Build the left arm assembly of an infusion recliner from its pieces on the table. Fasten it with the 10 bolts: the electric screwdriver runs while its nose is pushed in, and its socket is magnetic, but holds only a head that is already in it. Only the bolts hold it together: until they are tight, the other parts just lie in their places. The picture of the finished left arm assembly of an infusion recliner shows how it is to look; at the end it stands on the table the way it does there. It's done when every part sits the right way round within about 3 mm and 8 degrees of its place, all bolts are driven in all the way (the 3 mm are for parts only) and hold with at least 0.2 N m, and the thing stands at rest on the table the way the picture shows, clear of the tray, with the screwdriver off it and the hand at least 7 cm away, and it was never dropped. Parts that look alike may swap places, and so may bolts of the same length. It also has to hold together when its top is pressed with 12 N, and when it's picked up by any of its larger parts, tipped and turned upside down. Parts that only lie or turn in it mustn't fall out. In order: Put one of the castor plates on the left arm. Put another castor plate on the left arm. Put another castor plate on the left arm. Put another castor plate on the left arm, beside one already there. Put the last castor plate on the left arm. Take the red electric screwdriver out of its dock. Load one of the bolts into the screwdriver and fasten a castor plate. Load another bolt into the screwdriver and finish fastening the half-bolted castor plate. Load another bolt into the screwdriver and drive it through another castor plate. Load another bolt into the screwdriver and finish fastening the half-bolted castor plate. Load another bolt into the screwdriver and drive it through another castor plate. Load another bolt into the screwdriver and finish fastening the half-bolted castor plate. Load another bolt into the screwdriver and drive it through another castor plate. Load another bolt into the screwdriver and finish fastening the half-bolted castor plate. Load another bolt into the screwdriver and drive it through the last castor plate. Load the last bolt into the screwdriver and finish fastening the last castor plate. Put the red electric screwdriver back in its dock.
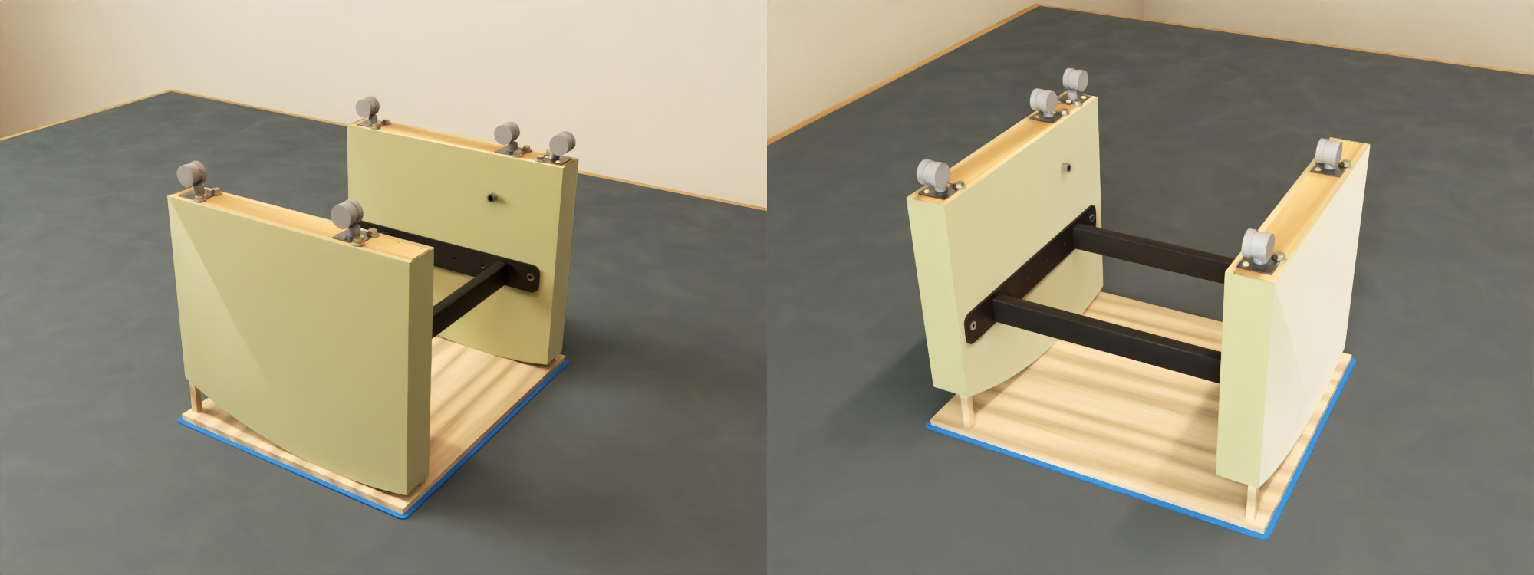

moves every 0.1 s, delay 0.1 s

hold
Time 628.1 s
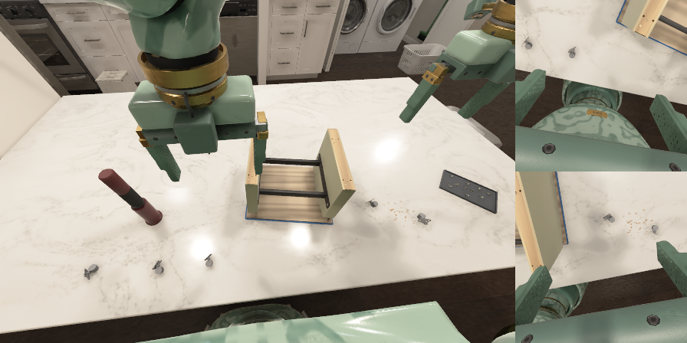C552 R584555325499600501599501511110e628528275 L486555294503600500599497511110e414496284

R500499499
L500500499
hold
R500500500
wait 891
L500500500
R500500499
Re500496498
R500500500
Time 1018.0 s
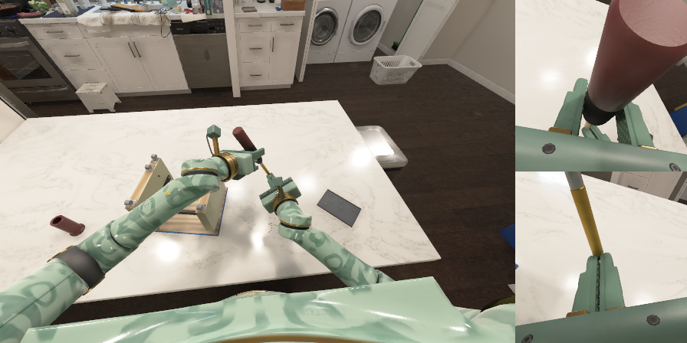C552 R511629345478532592585460534001e578614247 L500600348556539573582463457029e414600267

R500499500502504500500
hold
hold
hold
hold
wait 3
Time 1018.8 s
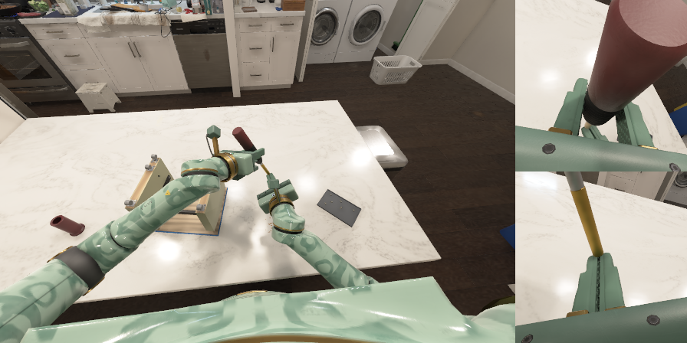C552 R511629345484530594587459528001e572615244 L500600348556539573582463457029e414600267

hold
hold
hold
hold
hold
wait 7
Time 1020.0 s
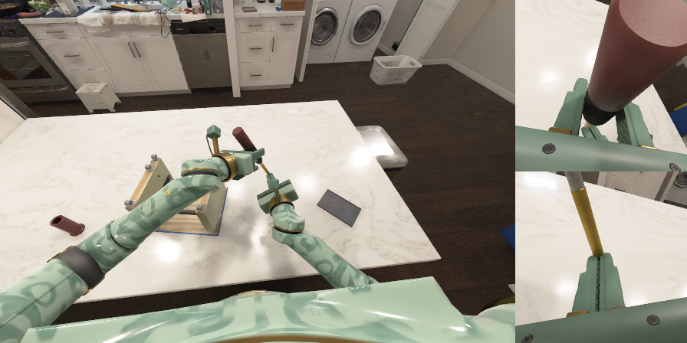C552 R511629345484530594587459528001e572615244 L500600348556539573582463457029e414600267

hold
hold
hold
hold
hold
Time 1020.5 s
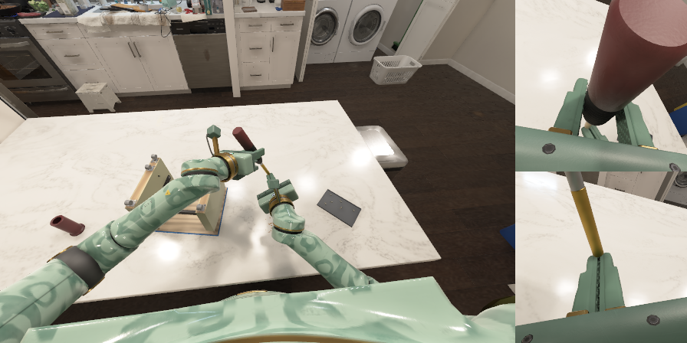C552 R511629345484530594587459528001e572615244 L500600348556539573582463457029e414600267

hold
hold
hold
hold
hold
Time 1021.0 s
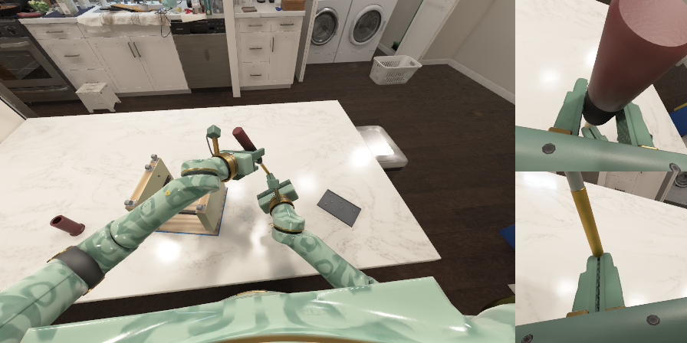C552 R511629345484530594587459528001e572615244 L500600348556539573582463457029e414600267

hold
hold
hold
hold
hold
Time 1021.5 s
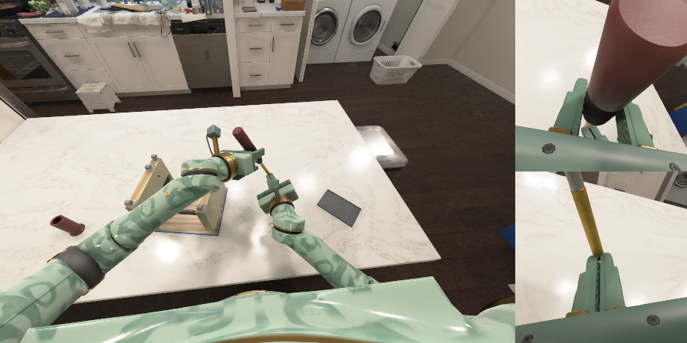C552 R511629345484530594587459528002e572615244 L500600348556539573582463457029e414600267

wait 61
R500500499500500500515
R500500499500500500510
hold
hold
hold
hold
hold
L498496499
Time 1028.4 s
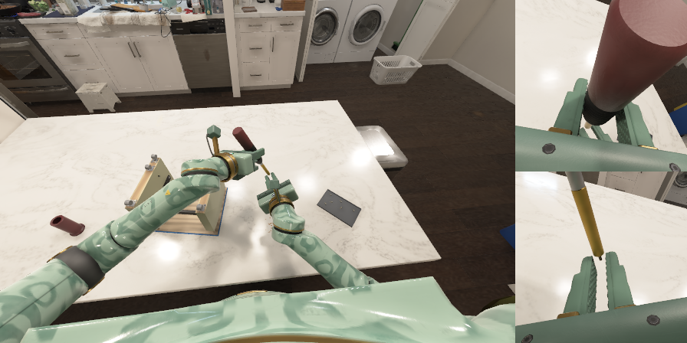C552 R511629345484530594587459528012e572615244 L500600348556539573582463457029e414600267

R501500498 L496492499
R503501494500500501500 L492487499
R507502490498500502503 L486484500500500501500
R512505488494499506500 L476483502500499503500
R517509489490499511507 L466483504500497504500
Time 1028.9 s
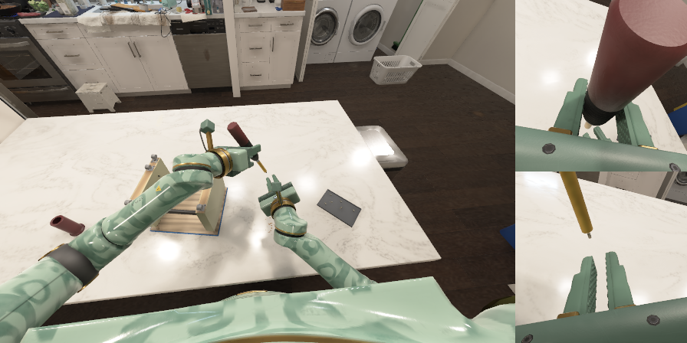C552 R512630343483531594588461529013e574615242 L496595347556540573582463457029e411597268

R523511492485500516500e529493498 L458486506499496505500
R528514494479501520500 L452487507499496506500
R531515496476503521500 L451487508499496507500
R533516497474505522500 L450487508499496507500
R534516497473509521500e534483513 L449489507498495507500e470473493
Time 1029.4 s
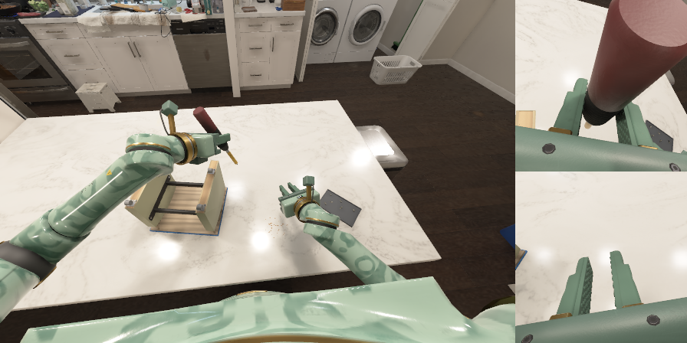C552 R526637339471552580594501534020e590610241 L473587351547546575588471463029e395588267

R536516497471512519505 L448489508498495507500
R537516496471515517500 L448493508499496507500
R538516496470519514500 L448496508499496507500
R539516496471522510497 L448498508498495507500
R539517496472523507500 L447500508498495507500
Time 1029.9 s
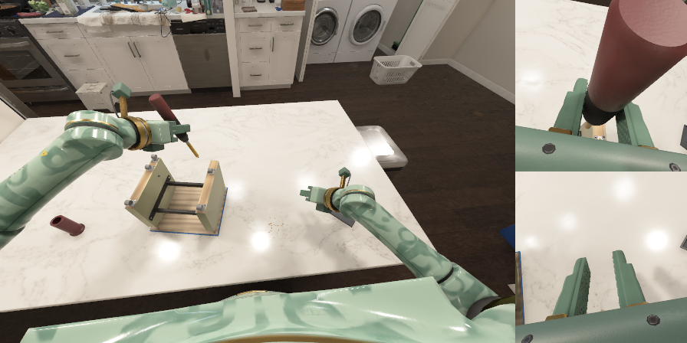C552 R545646337465577554590544496025e605602247 L445583355534554577594483471029e380574261

R539517496473525503500 L446502507498496507500
R539515496475526499500 L448502507498496507500
R539514497476527495500 L452504506499496507500
R538514497478526493500 L460506505499497506500
R535515497482524491500 L472509504499497504500
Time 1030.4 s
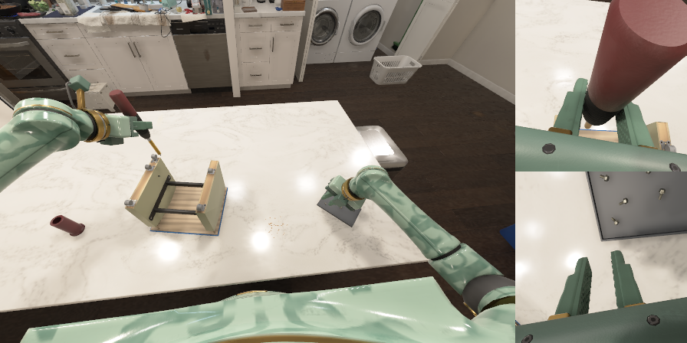C552 R567655335481595524571531436022e607599255 L416585359521560577598494479029e373566254

R531515497485521490500 L483510502499498502500
R522515497489515492500 L492509500
R514513498493510495500 L498507499500500501500
R507510499497505497500
R502507500
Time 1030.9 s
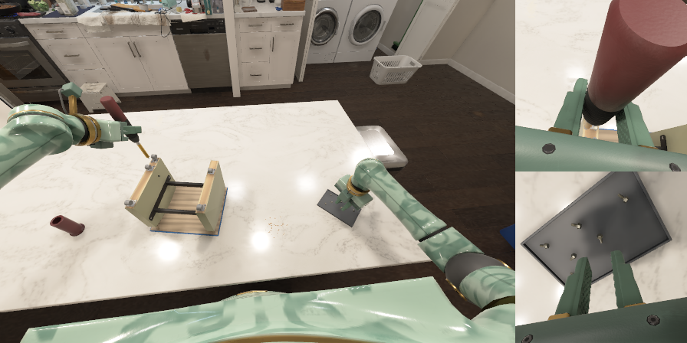C553 R581663333498600503546503411022e604599263 L407590361516562577598498481029e372566252

R500503500
hold
hold
hold
hold
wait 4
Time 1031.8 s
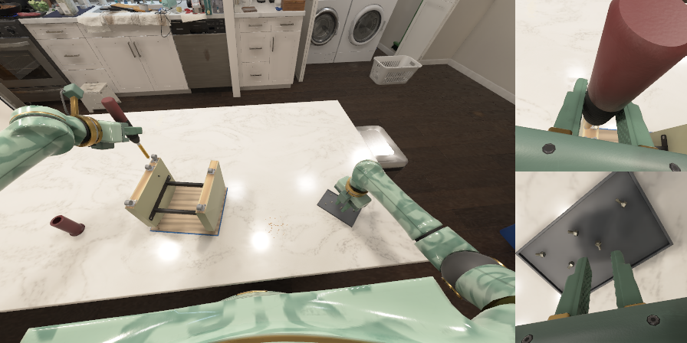C552 R582665333500600502545502411022e603599264 L408591361516562577598498481029e372566252

hold
hold
hold
hold
hold
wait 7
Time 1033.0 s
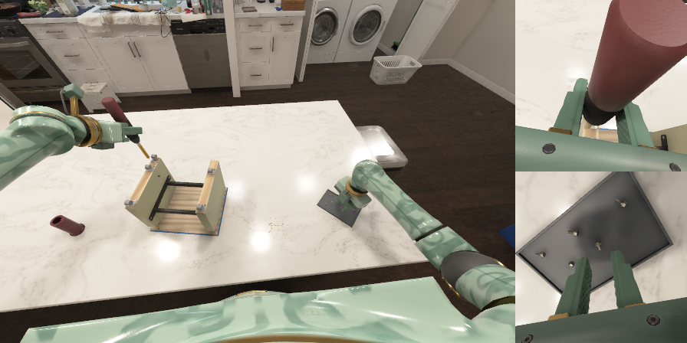C552 R582665333500600502545502411022e603599264 L408591361516562577598498481029e372566252

hold
hold
hold
hold
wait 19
R500500499500500500487
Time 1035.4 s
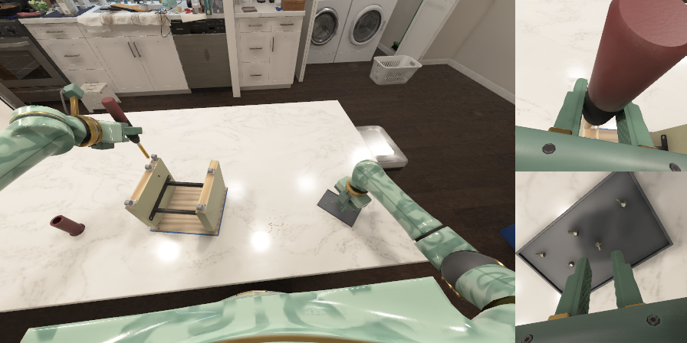C552 R582665333500600502545502411022e603599264 L408591361516562577598498481029e372566252

R501503499 L500500500
R501505500499499500500 L501502501
R500508500 L501504501
R499510500 L500505500
R499509499 L500505499
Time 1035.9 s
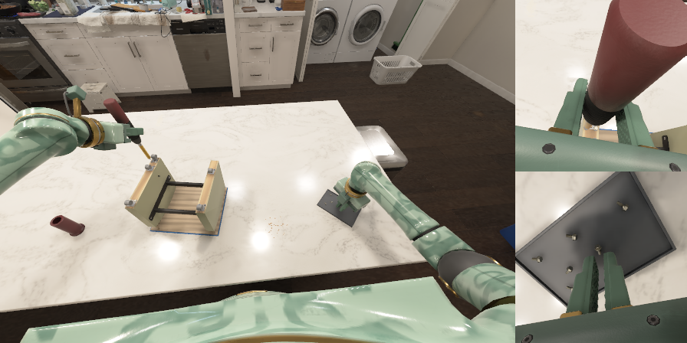C553 R582668333500600501546501411008e602600264 L408592361516562577598498481029e372567252

R500506499 L501504499
R500504500 L501503499
R500502500
R500501500 L500500499
L500500499
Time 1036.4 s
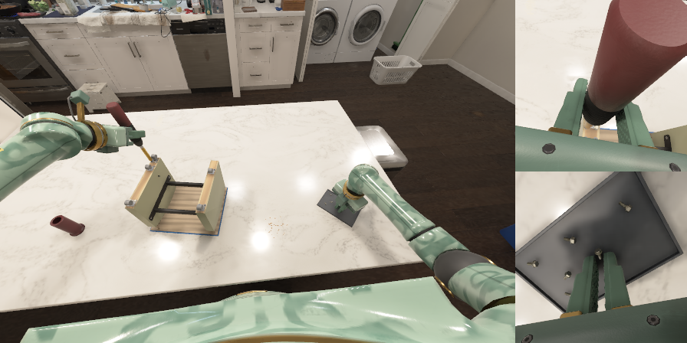C552 R582671334500600501546501411008e600601265 L408594361516562577598498481029e373568252

L500501500
L500501500
hold
L501500499
hold
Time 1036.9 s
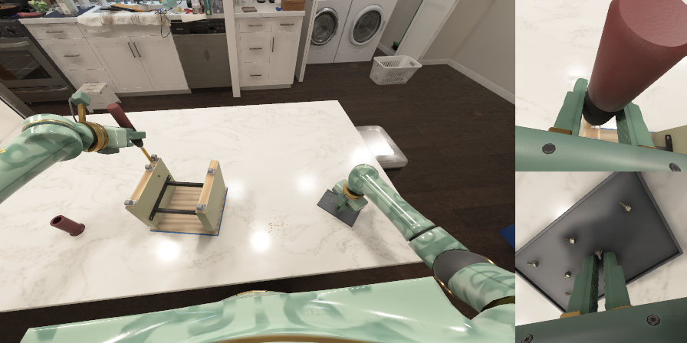C552 R582671334500600501546501411008e600601265 L408595361516562577598498481029e373568252

hold
hold
L500499500500500499500
hold
hold
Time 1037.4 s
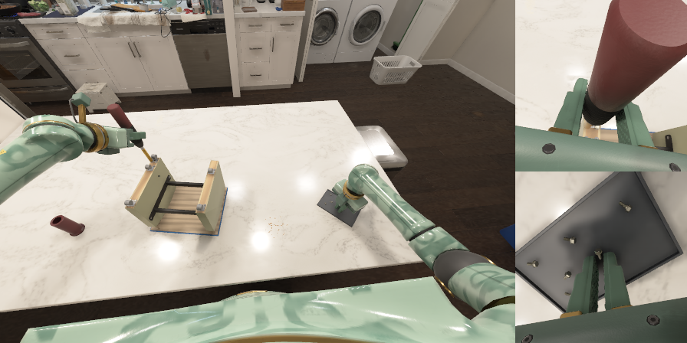C552 R582671334500600501546501411008e600601265 L408596361516562577598498481029e373568252

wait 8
L501500499
L501503499
L501505500
L501506500
hold
hold
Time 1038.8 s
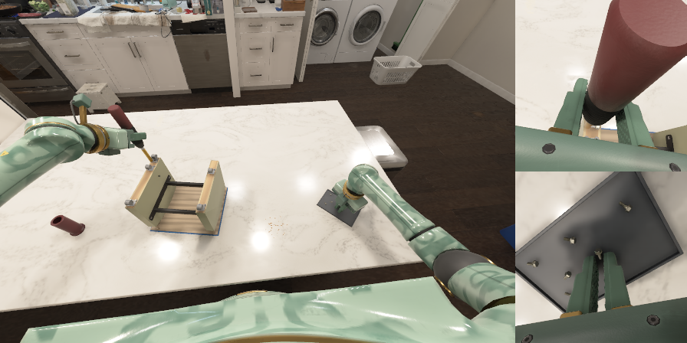C552 R581671334500600502546501411008e600601265 L408596361516562577598498481029e373569252

hold
L500504500
hold
L501505500
hold
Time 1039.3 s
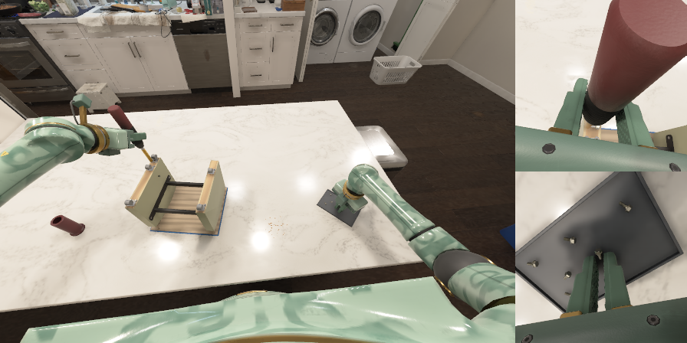C552 R581671334500600502546502411008e600601265 L408596361516562577598498481029e373569252

hold
L501505500
hold
hold
hold
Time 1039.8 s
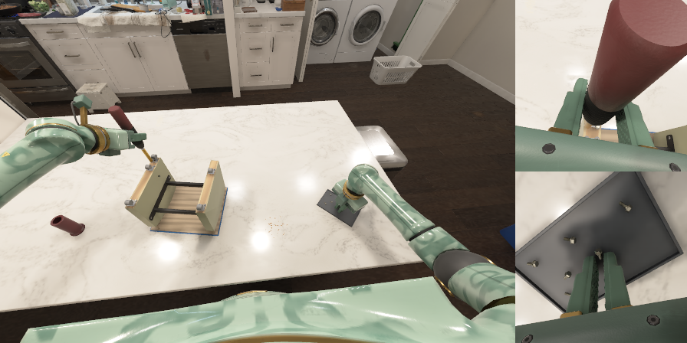C552 R581671334500600502546502411008e600601265 L408597361516561577598499481029e373569252

L501505500
R500500500
L500505500
R500499500
hold
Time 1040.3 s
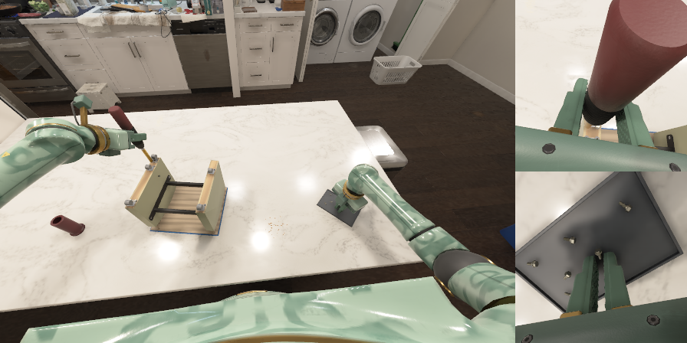C552 R581671334500600501546501411008e600601265 L408597361516562577598498481029e373569252

L501505500
hold
R500500500
hold
hold
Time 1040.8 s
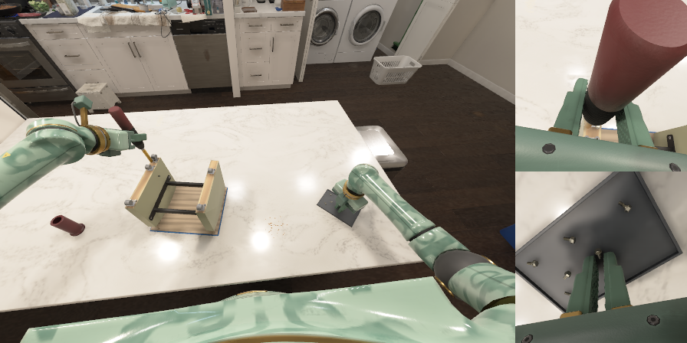C552 R581670334500600501546501411008e600601265 L408597361516562577598498481029e373569252

L501505500
hold
hold
L500505500
hold
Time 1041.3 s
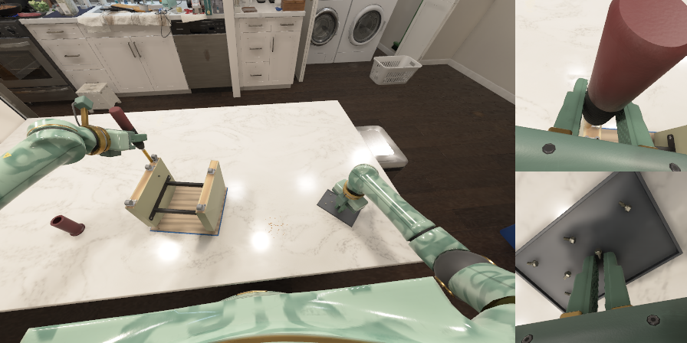C552 R581670334500600501546501411008e600601265 L408597361516561577598499481029e373569252

R501500501
hold
R500500500
hold
hold
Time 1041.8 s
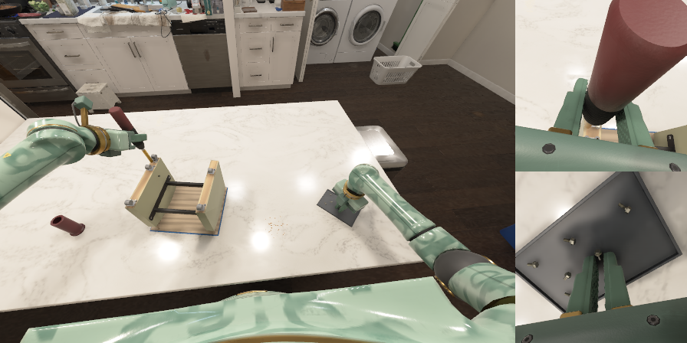C552 R582670334500600501546501411008e600601265 L407598361516562577598498481029e373569252

hold
hold
hold
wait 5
R500500500500500500492
hold
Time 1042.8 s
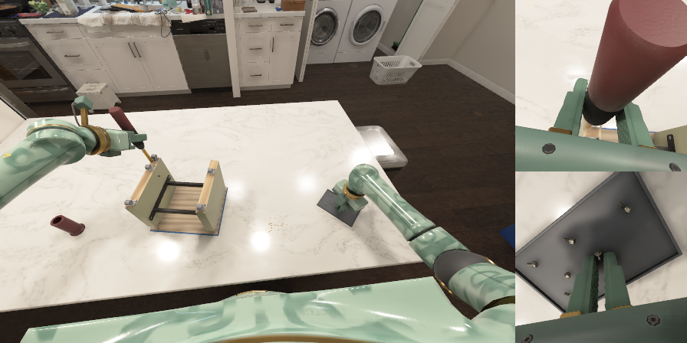C552 R582671334500600501546501411008e600601265 L407598361516562577598498481029e373569252

hold
hold
hold
hold
hold
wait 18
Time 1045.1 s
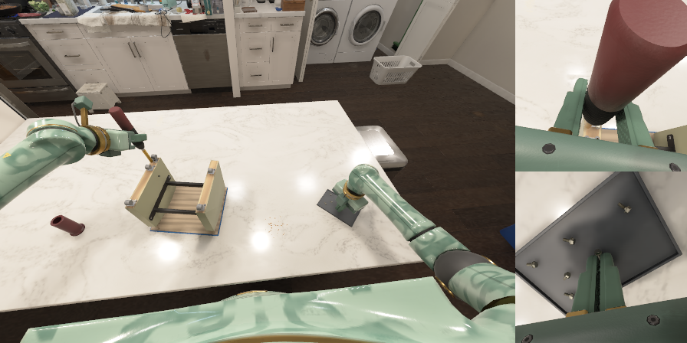C552 R582671334500600502546502411002e600601265 L407598361516562577598498481029e373569252

hold
hold
hold
hold
hold
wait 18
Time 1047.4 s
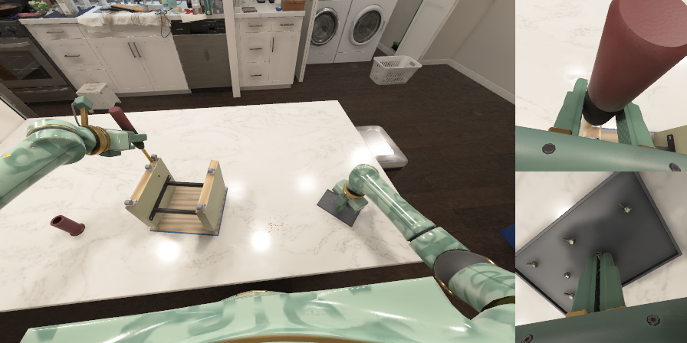C552 R582671334500600502546502411002e600601265 L407597361516562577598498481029e373569252

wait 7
R500499500
R500496500 L501503500
R500493500 L501500500
R500490501 L500495500
R500487501 L500489499
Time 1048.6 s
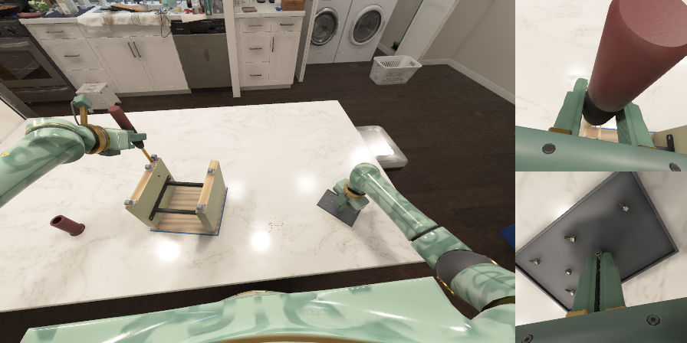C552 R582668333500600502546502411002e601600265 L408597361516562577598498481029e373569252

R500488500 L501479498
R500492499 L503473495
R501496499 L507475491500501499500
L514479488501502498500
L524486482502502496500
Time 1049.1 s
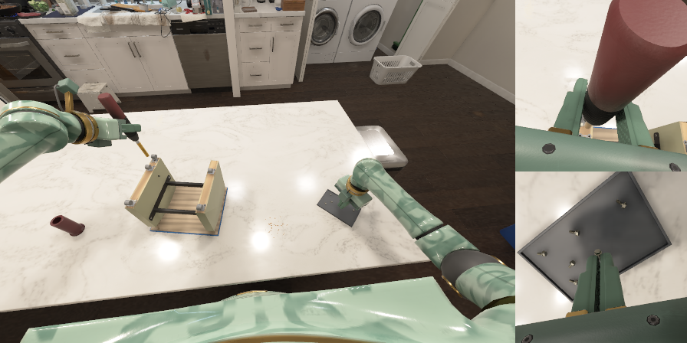C553 R582664334500600501546502411002e603599265 L410586358518561577598497480029e371565252

L533491478502503495500
L538495476501503494500
L542499475501503494500
L544499474502504494500
L544499476502504494500
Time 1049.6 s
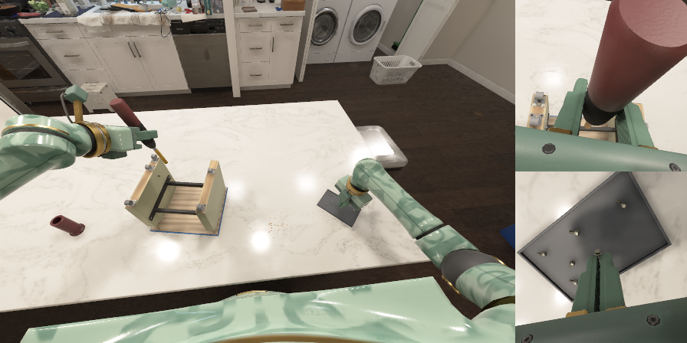C553 R582664334500600501546501411002e603599265 L430583346527557578596488475029e370565248

L544499482501504494500
L545499490501504493500
R500500500 L545500500501504493500
L544501508502504494500
L539501511502504495500
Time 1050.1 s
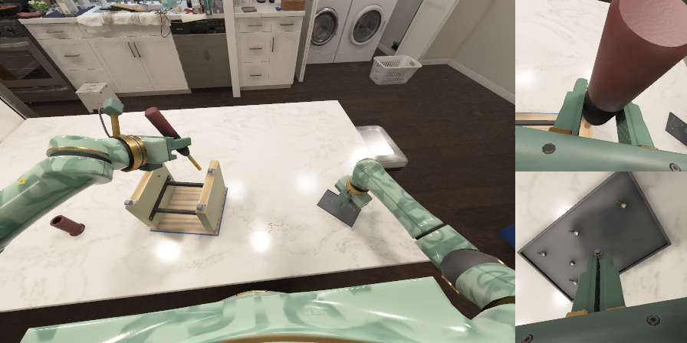C552 R582664334500600501546501411002e603599265 L454583341540551577592477468029e378576255

L532501511501503496500
L523500508501502497500
L514499504501501498500
L506499501
hold
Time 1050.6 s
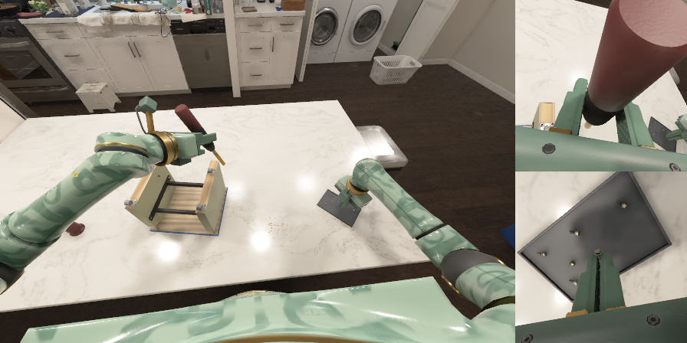C553 R582664334500600501546501411002e603599265 L468583345545547576589472464029e389584264

hold
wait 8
R499499500500499500500
R495498501502495501500 L505501500
R490496502504490503500 L511503500500501499500
R481492503507482505500 L521506500500502497500
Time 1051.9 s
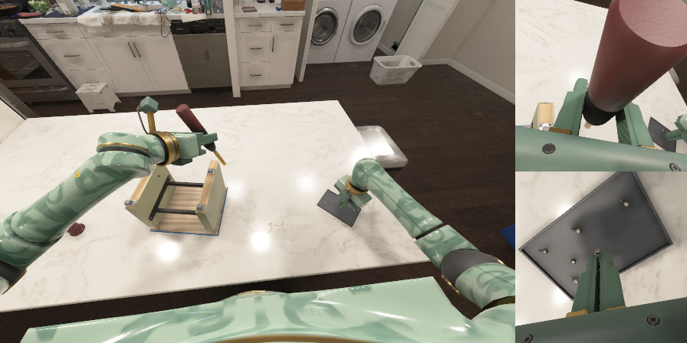C552 R581664334499600503549503413002e603599264 L469584346546547576589472464029e390585264

R471488505511473507500 L531509501501503496500
R463485507514466508500 L539512501501503495500
R458484508517462507500 L543515501501503494500
R456483508520461506500 L541516501501503495500
R456481508522462505500 L535516501501503496500
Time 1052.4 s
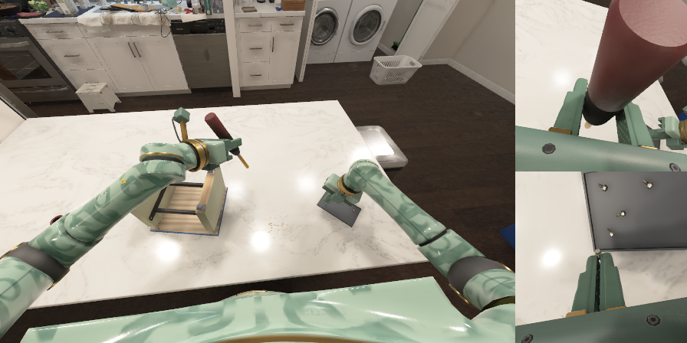C553 R564657337482596520585526454002e604599261 L486590347553542574585466459029e403593268

R456481508525463502500 L526516500501502497500
R457482507526464500500 L517515500
R457481507528466499500 L509511499e506503499
R456480507530467498500 L504507499
R456481507531469496500 L501502500
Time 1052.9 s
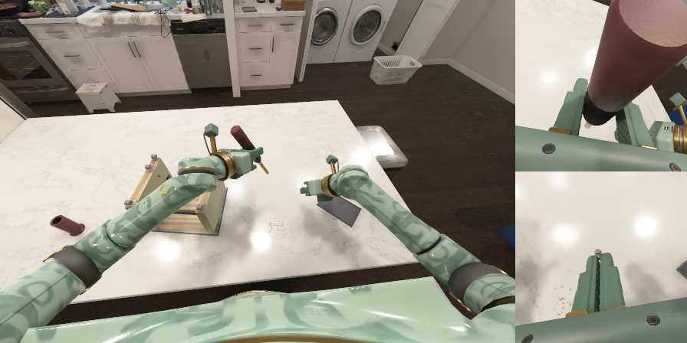C553 R539647342458581541589530534002e603601259 L499599347557539573582463456029e413599267

R457481507533471494500
R461481506532475493500
R465482505529479494500
R474486503521485496500
R483490502514490497500e494503502
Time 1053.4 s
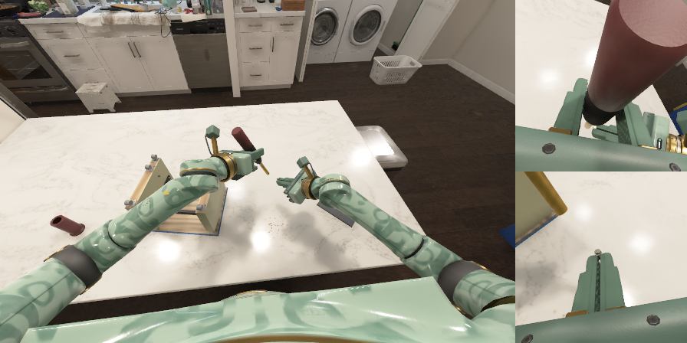C552 R517637345440558555559486579002e599603261 L499600348557539573582463456029e413599267

R491493500507495498500
R496496499 L500499499
R499498499
R500498500
hold
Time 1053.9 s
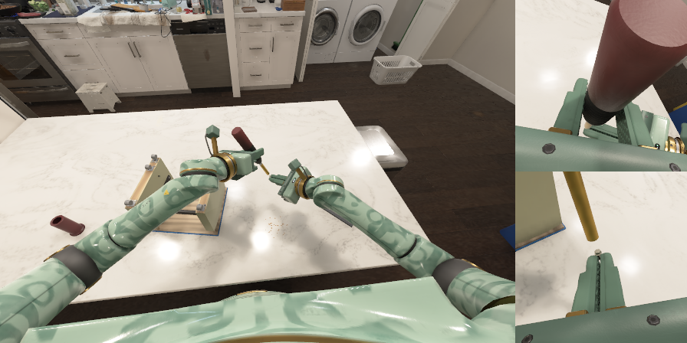C552 R512633346437553557551473582002e597604262 L499600347557539573582463456029e413599267

hold
R500500499
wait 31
Re502499502
Re506495506
Re508492509
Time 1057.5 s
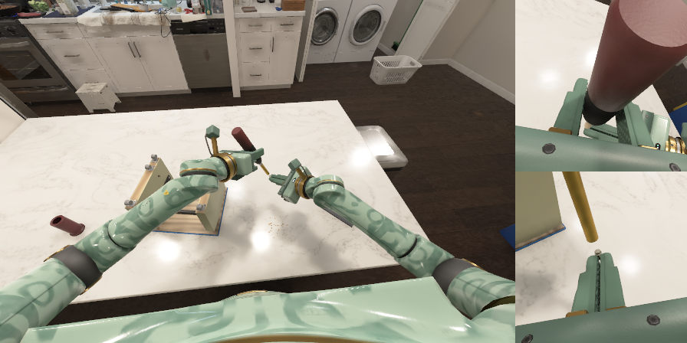C552 R512633346437553557551473582002e598603262 L499600347557539573582463456029e413599267

R499498500e507492508
R499497499
R498495499
R498495499
R498494499
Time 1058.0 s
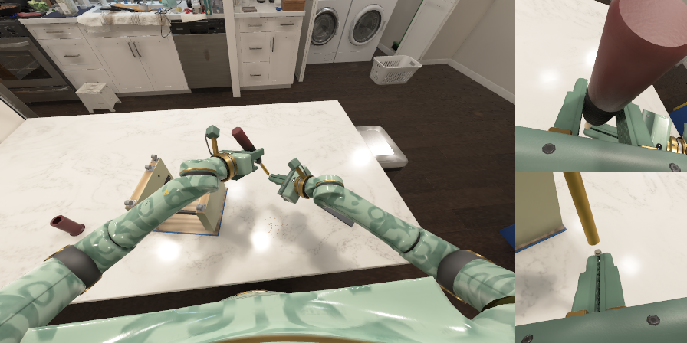C552 R511632345437553557551473582002e600601265 L499600347557539573582463456029e413599267

R498494499
R498495500
R498496500
R498497499501501500500
R498498498502503501500
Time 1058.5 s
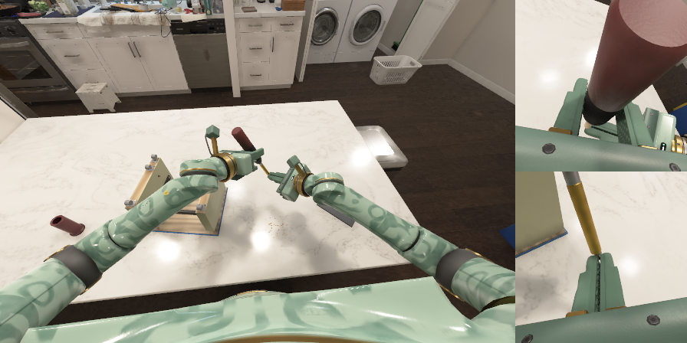C552 R511630345437553557551473582002e600601266 L499600347557539573582463456029e413599267

R499498498503505501500
R500497499504507501500
R500497500504508501500
R500498501505509501500
R499498501506511501500
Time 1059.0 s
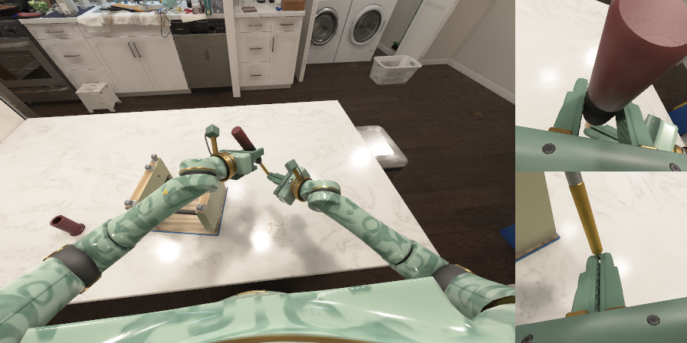C552 R510629345443550566560470574002e594606259 L499599347557539572582463456029e413599268

R499498500506513501500
R499498500507514501500
R499498500508515501500
R500498499508515501500e458510469
R501499499507515500500
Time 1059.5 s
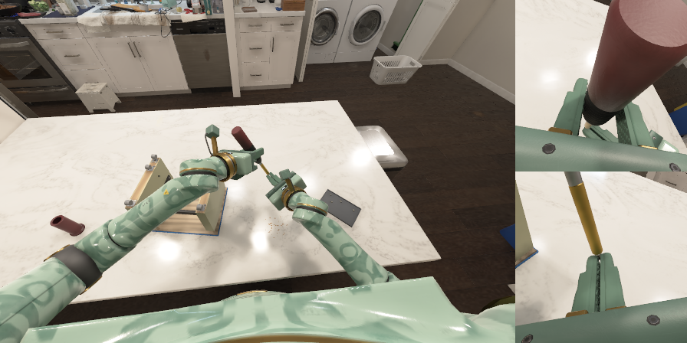C552 R510629346461540583576463554002e576615243 L499600348556539573582463456029e413599267

R500499500506514500500
R500499499505512501500
R500499499504509501500e475498487
hold
R500500500501501500500
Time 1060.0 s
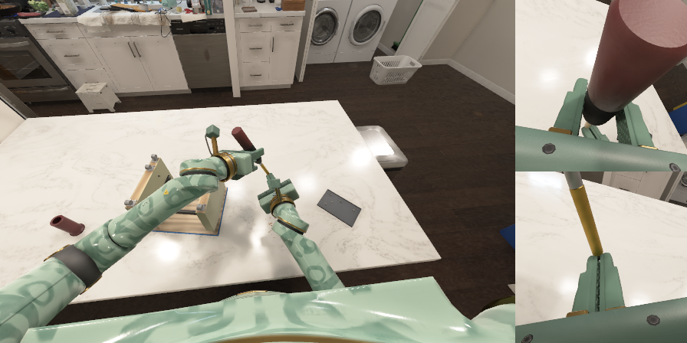C552 R511629345482530594587460530001e556616231 L499600347557539573582463456029e413599268

hold
hold
R500499499
hold
hold
hold
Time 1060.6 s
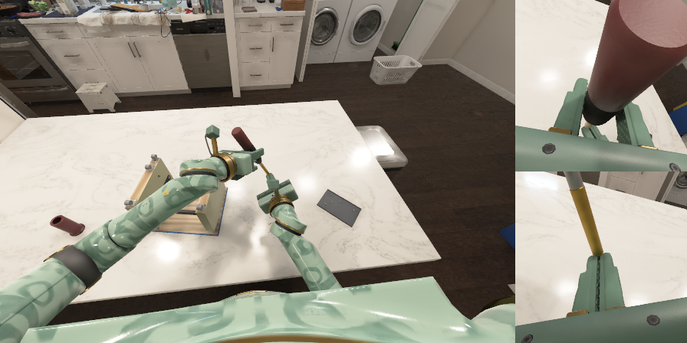C552 R510629345483530594587459529001e555616230 L499600347557539573582463456029e413599267

hold
hold
hold
hold
hold
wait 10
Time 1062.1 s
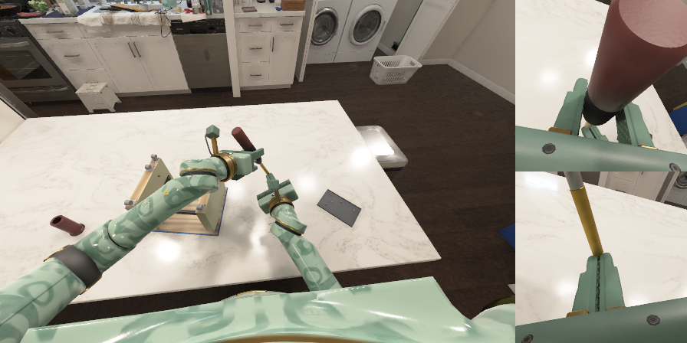C552 R510629345483530594587459529001e555616230 L499600347557539573582463456029e413599267

hold
hold
hold
hold
hold
